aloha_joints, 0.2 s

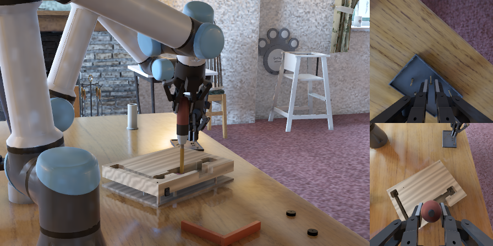R joints 19 -7 119 124 64 -64, 415 -50 244, 3 47 -88, 100 -8 0, 33. L joints -12 21 114 135 90 25, 603 393 40, -1 -1 -100, 60 -80 0, 11. Camera -56 -1439 525, 32 92 -22, 95 -32 2
[-0.203, 0.368, 1.994, 2.356, 1.568, 0.444, 0.13, 0.324, -0.116, 2.076, 2.157, 1.125, -1.125, 0.38]

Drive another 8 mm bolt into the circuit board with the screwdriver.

[-0.203, 0.368, 1.994, 2.356, 1.567, 0.444, 0.13, 0.324, -0.113, 2.081, 2.165, 1.125, -1.124, 0.27]
